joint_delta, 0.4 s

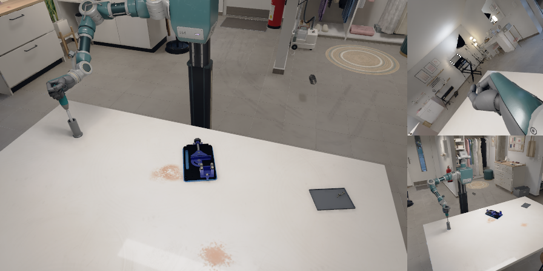R joints 70 79 -105 94 119 35 55, 618 -403 282, 81 58 -10, 58 -81 2, 0, tips 35 65 102, 20 41 64, 5 37 68, -9 31 65, -21 29 64. Torso joints 762. Base. Camera 1320 467 886, -71 -23 -66, -30 95 0

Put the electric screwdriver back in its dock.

R488492498489490508510500t500500500i499507493m500507488r498512487l499510484 B500500500
